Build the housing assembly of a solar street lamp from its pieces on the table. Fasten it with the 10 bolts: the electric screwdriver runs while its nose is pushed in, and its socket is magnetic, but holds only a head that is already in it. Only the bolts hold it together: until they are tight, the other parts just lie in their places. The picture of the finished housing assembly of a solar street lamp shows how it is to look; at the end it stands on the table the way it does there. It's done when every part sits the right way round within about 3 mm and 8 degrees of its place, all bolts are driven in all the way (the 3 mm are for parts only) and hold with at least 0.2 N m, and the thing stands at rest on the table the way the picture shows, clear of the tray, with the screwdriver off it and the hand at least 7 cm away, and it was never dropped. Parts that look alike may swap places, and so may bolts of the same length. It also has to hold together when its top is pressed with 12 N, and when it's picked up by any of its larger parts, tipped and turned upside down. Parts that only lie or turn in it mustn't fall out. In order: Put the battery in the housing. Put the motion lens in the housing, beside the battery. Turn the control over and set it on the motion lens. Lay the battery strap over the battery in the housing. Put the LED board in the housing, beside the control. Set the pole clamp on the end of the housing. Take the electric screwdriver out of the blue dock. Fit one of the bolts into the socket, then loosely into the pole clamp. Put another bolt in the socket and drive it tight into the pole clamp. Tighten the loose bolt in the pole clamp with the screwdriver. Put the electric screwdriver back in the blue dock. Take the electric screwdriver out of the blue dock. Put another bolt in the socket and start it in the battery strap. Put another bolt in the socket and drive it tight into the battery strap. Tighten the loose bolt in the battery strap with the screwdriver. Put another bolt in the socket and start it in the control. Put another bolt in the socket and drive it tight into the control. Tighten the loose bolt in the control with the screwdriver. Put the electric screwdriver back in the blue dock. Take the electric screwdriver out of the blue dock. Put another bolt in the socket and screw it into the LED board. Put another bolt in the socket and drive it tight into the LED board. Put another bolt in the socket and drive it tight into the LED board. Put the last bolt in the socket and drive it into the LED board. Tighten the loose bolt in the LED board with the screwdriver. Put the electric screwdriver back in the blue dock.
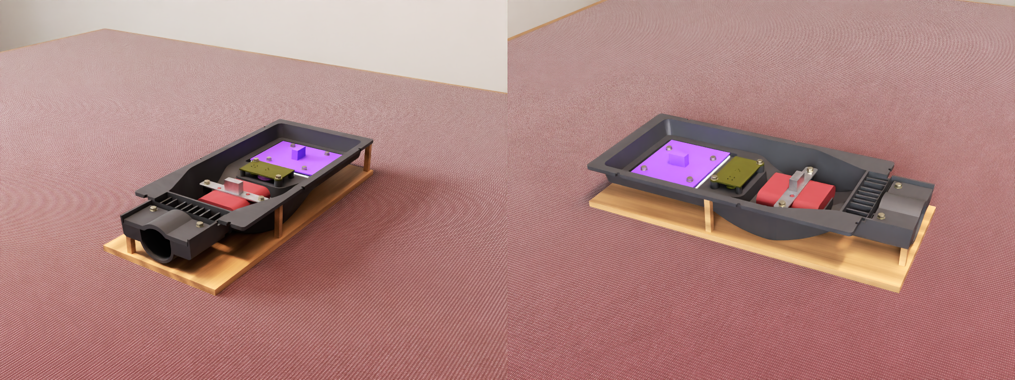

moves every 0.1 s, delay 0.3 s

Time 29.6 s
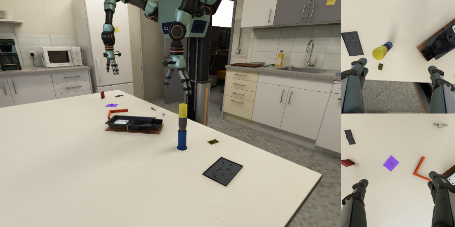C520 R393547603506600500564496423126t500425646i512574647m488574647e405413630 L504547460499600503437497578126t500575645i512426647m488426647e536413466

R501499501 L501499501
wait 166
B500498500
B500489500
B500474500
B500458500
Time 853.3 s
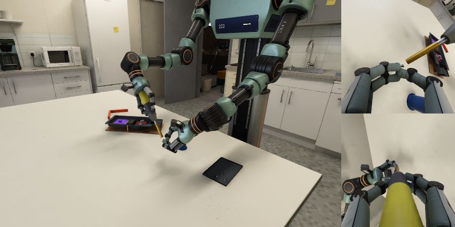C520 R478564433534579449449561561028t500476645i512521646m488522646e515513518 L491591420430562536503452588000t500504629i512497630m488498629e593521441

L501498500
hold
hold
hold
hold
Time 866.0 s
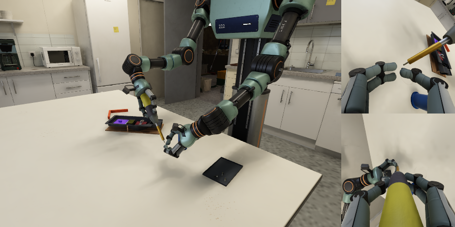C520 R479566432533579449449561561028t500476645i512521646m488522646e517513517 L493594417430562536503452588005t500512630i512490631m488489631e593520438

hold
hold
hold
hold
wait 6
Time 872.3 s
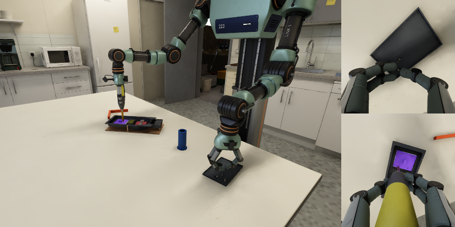C520 R430572498495600505482494598028t500475646i512520646m488521646e500511539 L548606394501600500600499505005t500512630i512490631m488489631e607526443

hold
R502499500
R502499500
hold
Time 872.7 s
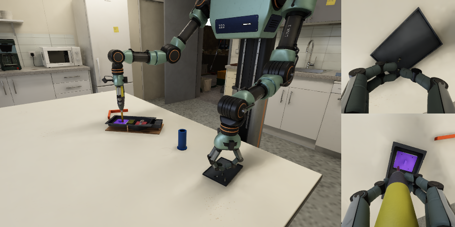C520 R429574498495600505483494598028t500475646i512520646m488521646e500511538 L548606394501600500600499505005t500512630i512490631m488489631e607526443

R501499500
hold
R502500501m500483494
hold
R501498500
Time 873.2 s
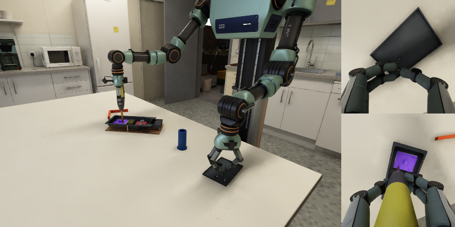C520 R429574498495600505483494598028t500475646i512520646m488520646e500511538 L548606394501600500600499505005t500512630i512490631m488489631e607526443

R501498501
hold
R501498501
hold
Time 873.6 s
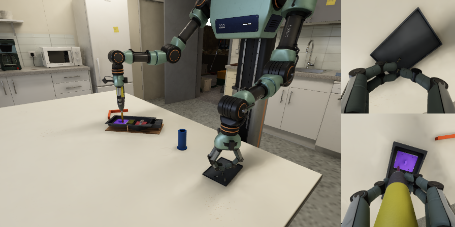C520 R430574498495600505482494598028t500475646i512520645m488520646e500511538 L548606394501600500600499505005t500512630i512490631m488489631e607526443

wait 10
R502497501
R502496501
R502495501
R501495500
hold
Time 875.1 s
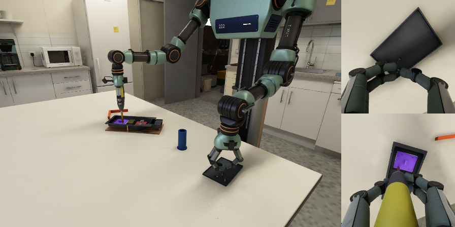C520 R429574498495600505483494598028t500475646i512520645m488520646e500511538 L548606394501600500600499505005t500512630i512490631m488489631e607526443

hold
hold
hold
hold
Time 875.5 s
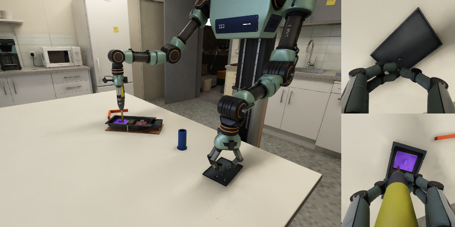C520 R430574498495600505483494598028t500475646i512520645m488521646e500511538 L548606394501600500600499505005t500512630i512490631m488489631e607526443

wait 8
R501498500
R501499500
R501500500
R502500500
R502500500
hold
R501499500t500525490
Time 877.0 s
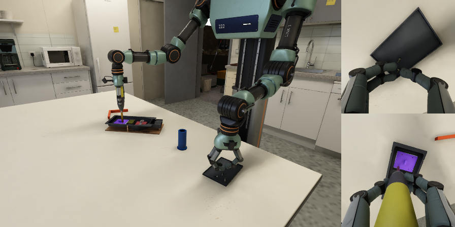C520 R429574498495600505483494598028t500475646i512520645m488521646e500511538 L548606394501600500600499505005t500512630i512490631m488489631e607526443

hold
hold
hold
R502498501
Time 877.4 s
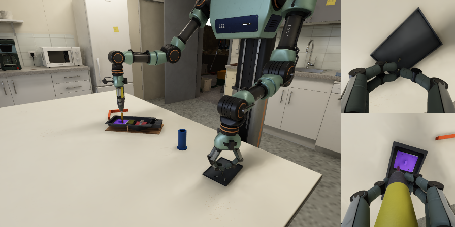C520 R430575497495600505483494598028t500475646i512520645m488521646e500511538 L548606394501600500600499505005t500512630i512490631m488489631e607526443

hold
R502498502m500484494
hold
R502498501
hold
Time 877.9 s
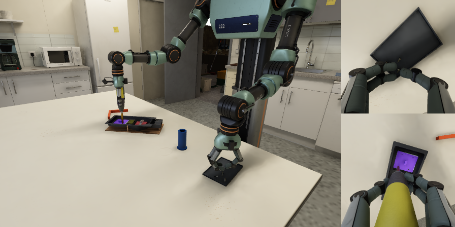C520 R430575498495600505482494598028t500475646i512520645m488521646e500511538 L548606394501600500600499505005t500512630i512490631m488489631e607526443

R502499500
R502499500
R502499500
R501499500
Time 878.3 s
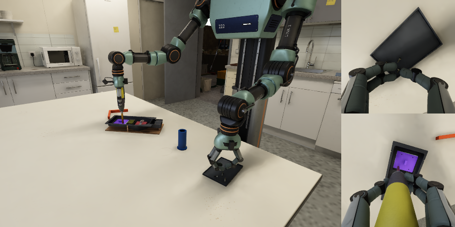C520 R430575498495600505483494598028t500475646i512520645m488521646e500511538 L548606394501600500600499505005t500512630i512490631m488489631e607526443

R501500501
hold
R501498500
R501498500
R501498500
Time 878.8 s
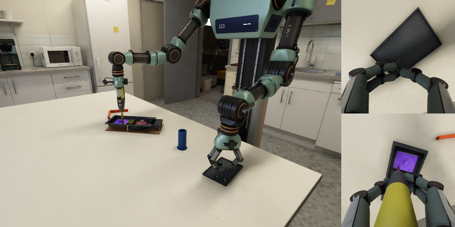C520 R430576498495600505483494598028t500475646i512520645m488521646e500511538 L548606394501600500600499505005t500512630i512490631m488489631e607526443

Ri500481493
hold
hold
hold
hold
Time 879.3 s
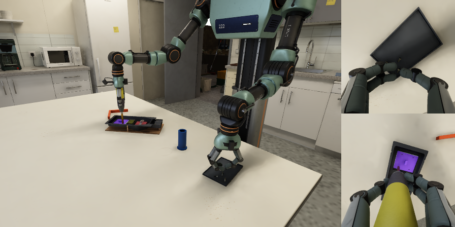C520 R430576498495600505483494598028t500475646i512520645m488521646e500511538 L548606394501600500600499505005t500512630i512490631m488489631e607526443

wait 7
R502499501
R502500501
R501501501
hold
R501502501
hold
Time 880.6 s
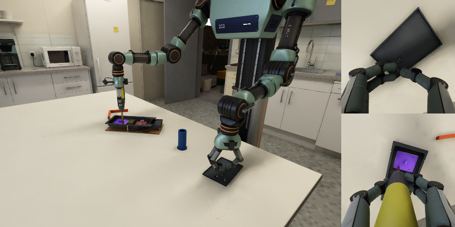C520 R430576498495600505483494598028t500475646i512520645m488521646e500511538 L548606394501600500600499505005t500512630i512490631m488489631e607526443

R502502501
R502502501
Rm500484495
R501502501
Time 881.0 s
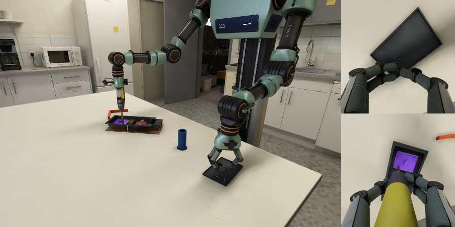C520 R430576498495600505483494598028t500475646i512520645m488521646e500511538 L548606394501600500600499505005t500512630i512490631m488489631e607526443

hold
hold
R502502501
hold
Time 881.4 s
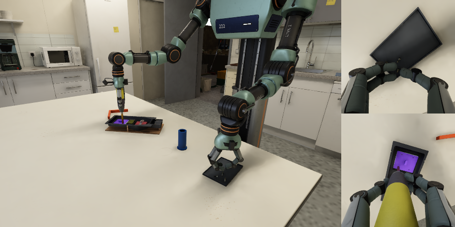C520 R430576498495600505483494598028t500475646i512520645m488521646e500511538 L548606394501600500600499505005t500512630i512490631m488489631e607526443

hold
hold
hold
hold
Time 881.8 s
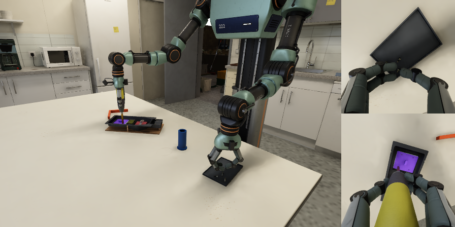C520 R430576498495600505483494598028t500475646i512520645m488521646e500511538 L548606394501600500600499505005t500512630i512490631m488489631e607526443

hold
hold
hold
hold
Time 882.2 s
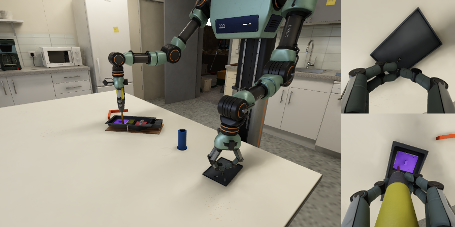C520 R430576498495600505483494598028t500475646i512520645m488521646e500511538 L548606394501600500600499505005t500512630i512490631m488489631e607526443

R502499500
R502496500
R502496500
hold
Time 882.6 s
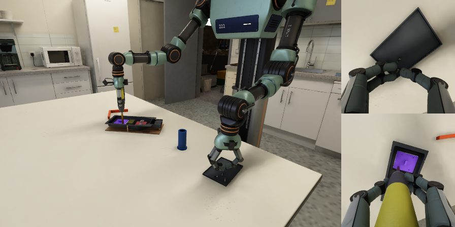C520 R430577498495600505483494598028t500475646i512520645m488521646e500511538 L548606394501600500600499505005t500512630i512490631m488489631e607526443

hold
hold
hold
hold
hold
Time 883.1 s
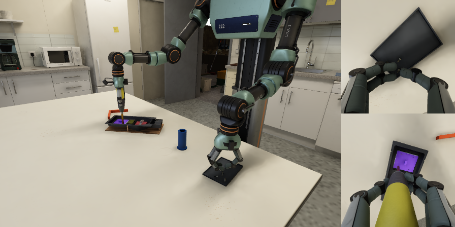C520 R430576498495600505483494598028t500475646i512520646m488521646e500511538 L548606394501600500600499505005t500512630i512490631m488489631e607526443

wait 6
R502496500
R502495501
hold
R501497501
Rm500483494
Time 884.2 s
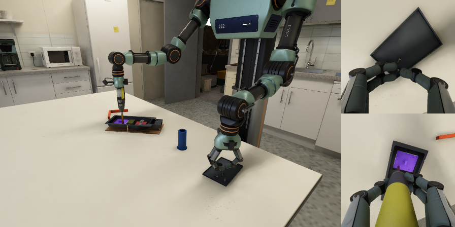C520 R430576498495600505483494598028t500475646i512520646m488521646e500511538 L548606394501600500600499505005t500512630i512490631m488489631e607526443

R501498500
hold
R501499500
R501500500
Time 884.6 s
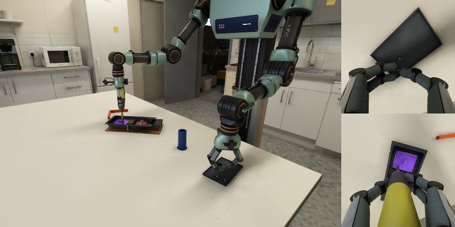C520 R430576498495600505482494598028t500476646i512521646m488521646e501511538 L548606394501600500600499505005t500512630i512490631m488489631e607526443

R501501500
hold
R502497501
hold
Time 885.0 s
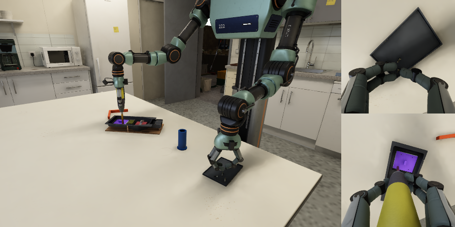C520 R430576498495600505483494598028t500476646i512521646m488521646e500511538 L548606394501600500600499505005t500512630i512490631m488489631e607526443

hold
hold
hold
hold
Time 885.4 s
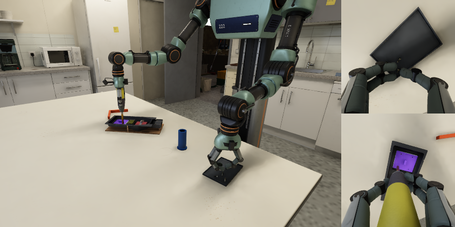C520 R430576498495600505482494598028t500476646i512521646m488521646e500511538 L548606394501600500600499505005t500512630i512490631m488489631e607526443

R501498500
hold
hold
hold
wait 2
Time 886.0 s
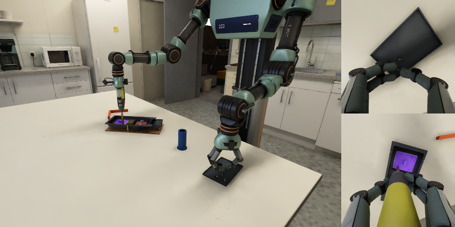C520 R430576498495600505483494598028t500476646i512521646m488521646e500511538 L548606394501600500600499505005t500512630i512490631m488489631e607526443

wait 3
R502499501
R502500501
hold
R501501501
R501502500
R501502500
hold
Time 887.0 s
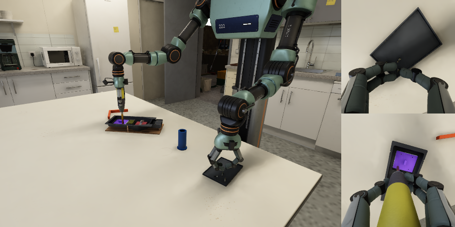C520 R430576498495600505483494598028t500476646i512521646m488521646e500511538 L548606394501600500600499505005t500512630i512490631m488489631e607526443

R501502501
hold
hold
hold
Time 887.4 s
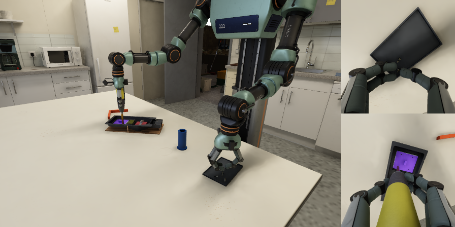C520 R430576497495600505483494598028t500476646i512521646m488521646e500511538 L548606394501600500600499505005t500512630i512490631m488489631e607526443

hold
hold
hold
hold
